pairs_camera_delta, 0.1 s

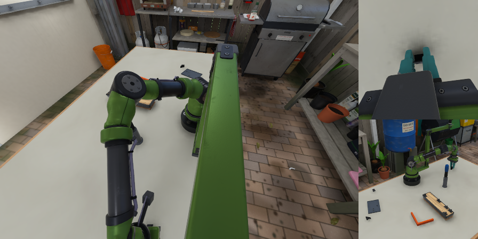R -98 363 371, 0 65 76, -100 2 -2, 19. Camera 540, 0 -62 -78

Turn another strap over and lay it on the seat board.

position x=+0 y=-5 z=-5 rotation rx=+0.0 ry=+0.1 rz=+0.2 grip=-19
